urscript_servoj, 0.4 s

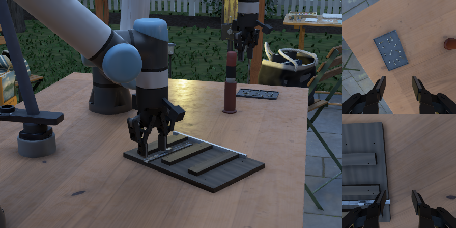R joints 31 4 128 133 90 62, 352 -88 846, 1 1 -100, -52 -85 -1, 54. L joints -49 6 113 119 90 106, 478 699 913, 0 0 -100, -43 -90 0, 55. Camera 687 -1263 1324, -23 92 -31, 97 24 0
servoj([0.5370, 0.0636, 2.2401, 2.3134, 1.5645, 1.0870]) # right
rq_move(94) # right
servoj([-0.8585, 0.1046, 1.9795, 2.0845, 1.5681, 1.8426]) # left
rq_move(90) # left

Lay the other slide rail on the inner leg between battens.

servoj([0.3189, -0.1124, 2.4126, 2.3035, 1.5686, 0.8892]) # right
servoj([-0.8579, 0.1031, 1.9821, 2.0893, 1.5692, 1.8433]) # left
